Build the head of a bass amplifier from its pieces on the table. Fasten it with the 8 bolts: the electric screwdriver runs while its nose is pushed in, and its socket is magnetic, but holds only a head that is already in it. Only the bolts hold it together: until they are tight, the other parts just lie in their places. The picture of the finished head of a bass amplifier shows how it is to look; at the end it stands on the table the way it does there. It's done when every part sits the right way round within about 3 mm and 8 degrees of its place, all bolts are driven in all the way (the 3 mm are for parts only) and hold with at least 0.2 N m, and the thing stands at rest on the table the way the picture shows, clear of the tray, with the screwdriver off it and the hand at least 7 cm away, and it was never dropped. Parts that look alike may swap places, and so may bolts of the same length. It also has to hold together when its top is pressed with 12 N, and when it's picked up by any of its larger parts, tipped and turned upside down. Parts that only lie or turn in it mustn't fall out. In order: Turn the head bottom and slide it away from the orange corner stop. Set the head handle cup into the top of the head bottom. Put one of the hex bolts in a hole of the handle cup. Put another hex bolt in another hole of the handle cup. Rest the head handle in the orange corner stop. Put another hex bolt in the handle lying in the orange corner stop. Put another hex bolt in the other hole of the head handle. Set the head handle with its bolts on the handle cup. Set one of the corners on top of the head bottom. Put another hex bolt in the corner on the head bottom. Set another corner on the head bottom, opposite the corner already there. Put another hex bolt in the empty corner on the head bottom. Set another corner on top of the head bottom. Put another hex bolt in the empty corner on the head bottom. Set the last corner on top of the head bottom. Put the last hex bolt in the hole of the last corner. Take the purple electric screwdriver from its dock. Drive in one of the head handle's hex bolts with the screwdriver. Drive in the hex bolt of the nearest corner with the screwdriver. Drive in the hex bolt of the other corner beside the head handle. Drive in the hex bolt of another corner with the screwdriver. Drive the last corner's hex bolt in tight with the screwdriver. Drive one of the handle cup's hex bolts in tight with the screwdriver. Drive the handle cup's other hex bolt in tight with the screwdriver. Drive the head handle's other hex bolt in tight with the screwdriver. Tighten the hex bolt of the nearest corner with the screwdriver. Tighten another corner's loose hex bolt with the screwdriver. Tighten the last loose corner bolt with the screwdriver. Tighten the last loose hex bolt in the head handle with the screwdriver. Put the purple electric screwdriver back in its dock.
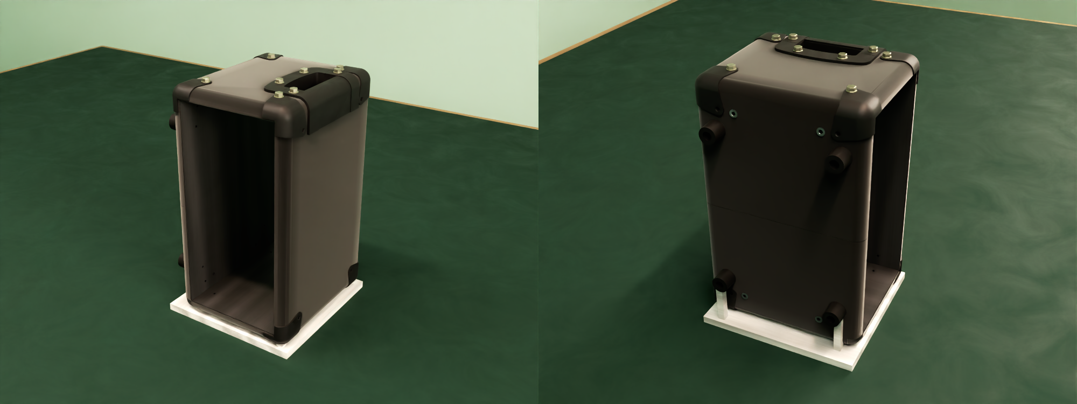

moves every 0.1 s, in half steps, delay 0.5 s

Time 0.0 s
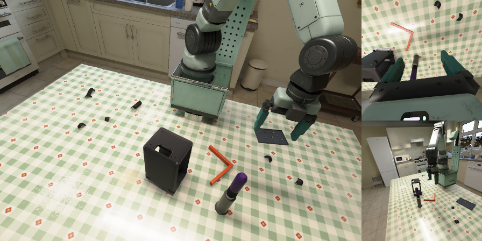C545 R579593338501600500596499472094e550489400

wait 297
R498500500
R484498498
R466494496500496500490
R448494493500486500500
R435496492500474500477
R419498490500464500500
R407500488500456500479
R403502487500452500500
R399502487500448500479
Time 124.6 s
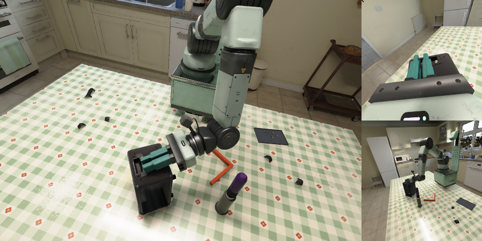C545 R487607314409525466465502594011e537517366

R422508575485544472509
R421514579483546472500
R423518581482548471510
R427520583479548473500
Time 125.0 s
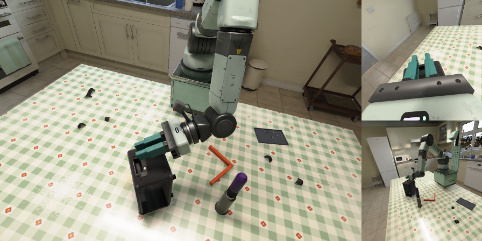C545 R480601322408531474475506597026e534510371

R431522582477548475509
R431522578475548477500
R434520576474548481510
R433520578474548483500
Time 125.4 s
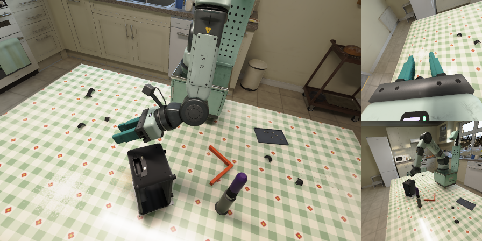C545 R464603338412548499510519598045e523504377

R436522576474548483509
R437526579474548485500
R441528579472548486509
R441530581471550488500
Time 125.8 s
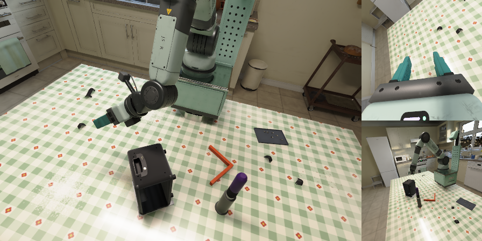C545 R448608355426565519548531583064e511501383

R444530575471548490504
R439530579469550492500e435508548
R441530579469550494500
R443526581470550496500
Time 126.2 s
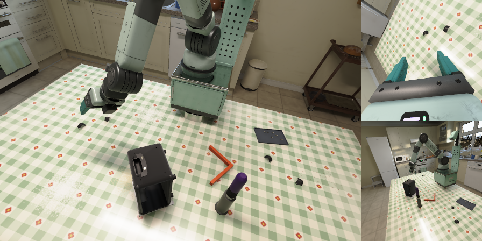C545 R435613372443577528577537553083e499500390

R447524582470548498500
R449526584470548498500
R449530586470550500500
R449530586469550502500
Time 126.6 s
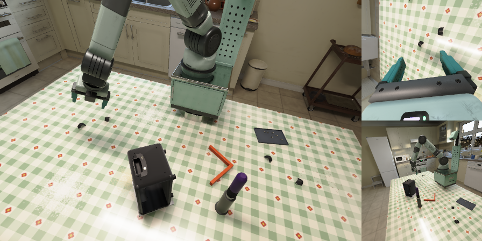C545 R422619389460587527592538512089e486501399

R451530584471550504500
R452534589471550506500
R459538585471550508500
R462540588471552508500
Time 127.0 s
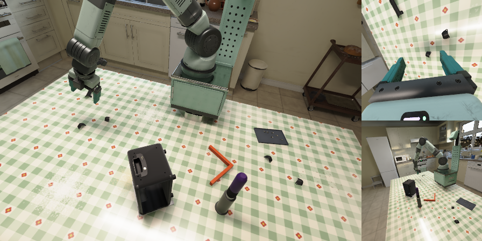C545 R410625407470593520589535469089e474504411

R465542584470550510500
R463544586470550512500
R465542582472550515500
R471542571476546513500
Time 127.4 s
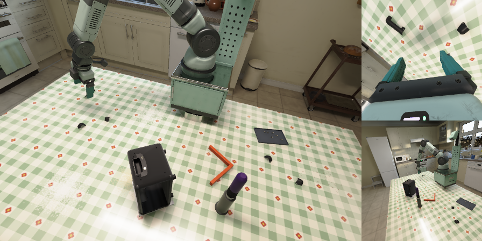C545 R399632426473596509568526432089e463509427

R476544557480540512500
R486542545485530510500
R494540533491520509500
R497534520495510505500
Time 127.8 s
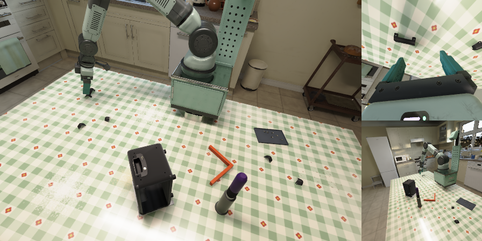C545 R391641445467594500535512407089e455516445

R498528512498506502500
R499514506
hold
hold
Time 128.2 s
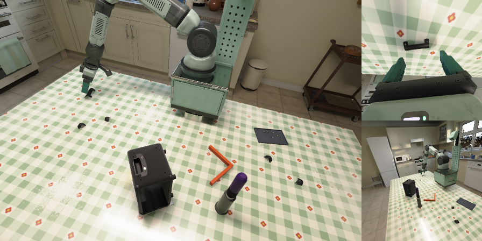C545 R387651456459591497509501400089e451525457

hold
hold
hold
hold
